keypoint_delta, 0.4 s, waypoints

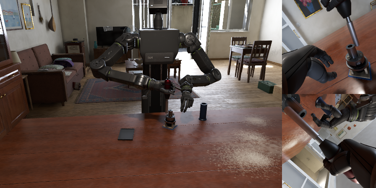R 163 363 1043, 49 5 -87, 86 10 49, 0, tips 14 34 101, 17 39 104, 4 34 101, -11 38 102, -24 42 92. L 233 495 1118, -25 91 -32, -10 31 95, 20, tips 13 -23 104, 20 -56 106, 5 -55 105, -8 -34 55, -18 -33 50. Base. Camera 582, 0 33 94, 100 1 0

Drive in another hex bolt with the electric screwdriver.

R514502484500500500500500500t504522490i497473483m500498498r500500500l501499500 L500500500500501505501499496t500500500m500499500r500500500l500500500 B500500500
